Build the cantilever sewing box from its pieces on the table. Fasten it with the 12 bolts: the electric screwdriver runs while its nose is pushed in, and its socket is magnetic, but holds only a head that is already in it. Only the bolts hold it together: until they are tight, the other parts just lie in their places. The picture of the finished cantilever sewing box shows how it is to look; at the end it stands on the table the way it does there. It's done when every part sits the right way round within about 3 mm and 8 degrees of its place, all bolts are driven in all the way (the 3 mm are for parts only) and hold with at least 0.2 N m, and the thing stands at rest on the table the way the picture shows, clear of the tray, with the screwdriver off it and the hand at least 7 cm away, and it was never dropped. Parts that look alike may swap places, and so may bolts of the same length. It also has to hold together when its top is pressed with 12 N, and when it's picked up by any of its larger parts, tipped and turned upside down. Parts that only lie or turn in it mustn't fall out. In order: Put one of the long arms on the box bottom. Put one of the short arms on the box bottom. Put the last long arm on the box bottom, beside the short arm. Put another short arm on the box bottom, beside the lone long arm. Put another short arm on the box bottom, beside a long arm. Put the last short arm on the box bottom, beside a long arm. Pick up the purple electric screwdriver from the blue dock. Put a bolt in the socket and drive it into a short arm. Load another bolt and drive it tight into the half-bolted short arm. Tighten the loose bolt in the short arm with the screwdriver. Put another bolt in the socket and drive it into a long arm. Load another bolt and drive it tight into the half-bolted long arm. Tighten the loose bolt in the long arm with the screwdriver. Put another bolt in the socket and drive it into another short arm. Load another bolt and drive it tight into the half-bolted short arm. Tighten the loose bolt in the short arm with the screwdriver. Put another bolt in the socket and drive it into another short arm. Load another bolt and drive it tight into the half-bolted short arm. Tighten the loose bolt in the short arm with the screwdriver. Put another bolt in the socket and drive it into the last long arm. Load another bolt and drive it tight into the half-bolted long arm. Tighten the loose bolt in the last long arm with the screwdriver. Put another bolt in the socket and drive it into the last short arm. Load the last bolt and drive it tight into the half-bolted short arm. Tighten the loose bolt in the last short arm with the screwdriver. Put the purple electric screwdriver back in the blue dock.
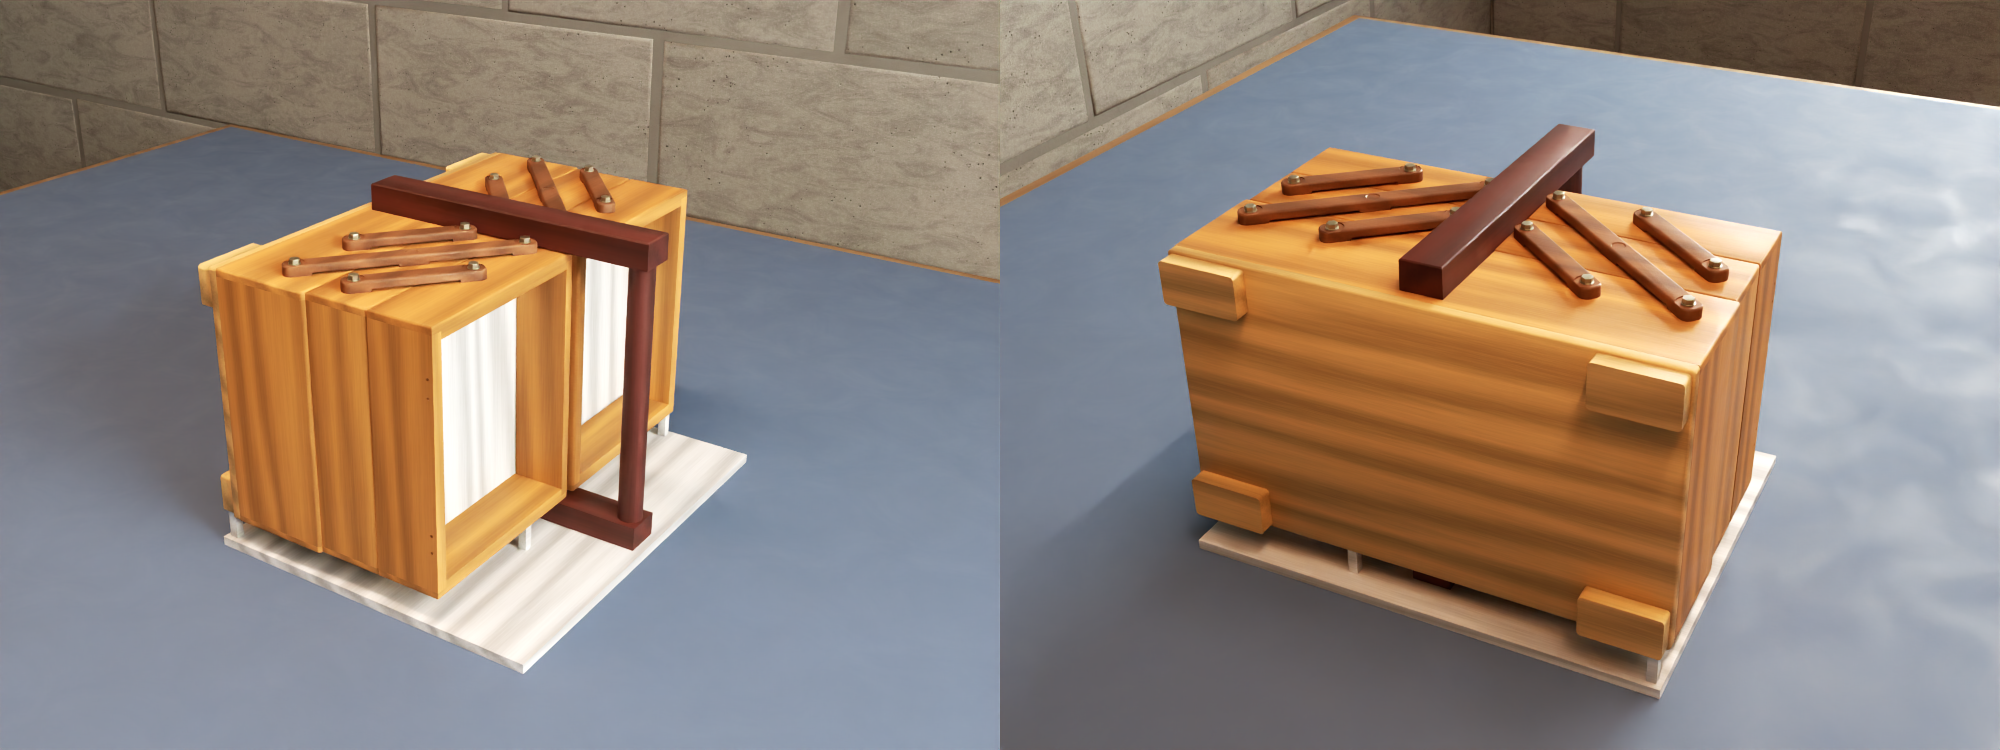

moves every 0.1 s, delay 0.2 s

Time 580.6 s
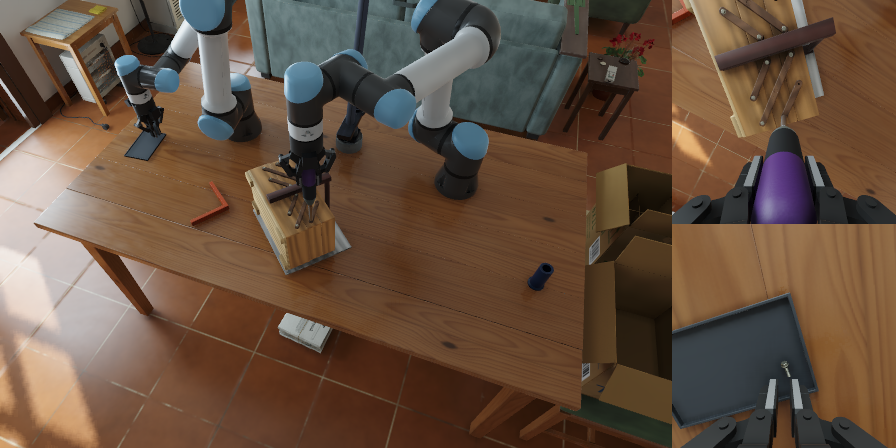C553 R334786569500600500552499585010 L487704434500600500598500518035

R498501502500498500495
R497501503499498500500
R496501503499497500500
R497502502
R498503501
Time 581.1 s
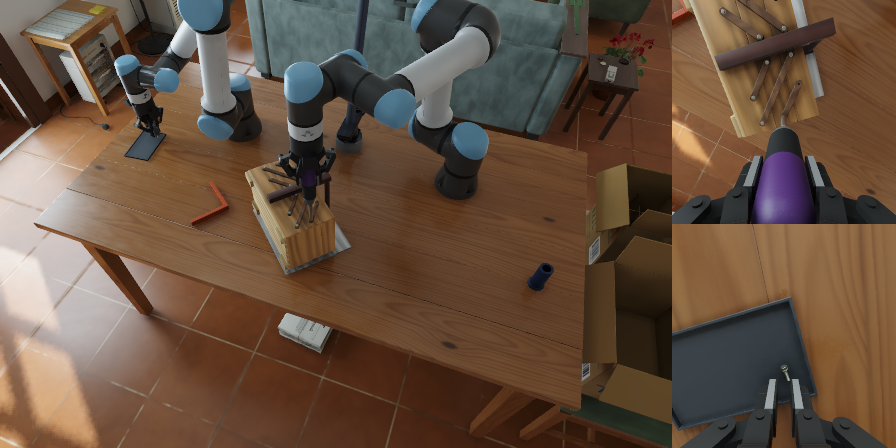C553 R333786570500600500550500586011 L487704434500600500598500518035

R499504501
R500505501
R500505500
R500504500500499500496
hold
